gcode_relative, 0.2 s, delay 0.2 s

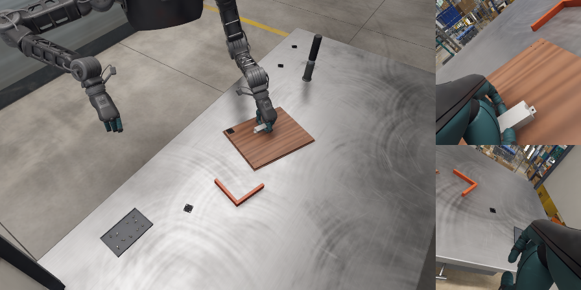R 469 -331 173, 0 0 -100, 99 17 0, 7, tips 17 31 107, 18 63 108, 6 43 74, -10 41 66. L 544 239 10, 0 0 -100, -99 -14 0, 10, tips 17 -29 106, 18 -63 107, 6 -45 63, -10 -43 56. Base. Camera 1297 -287 962, -60 25 -76, 38 92 0

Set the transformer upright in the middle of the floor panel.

T2 G91 G1 X0.0 Y0.0 Z0.0 A0.0 B0.0 C0.0 S7.7
T2 M100 (thumb) -0.6 8.2 3.2
T2 M100 (index) -1.3 -6.1 4.1
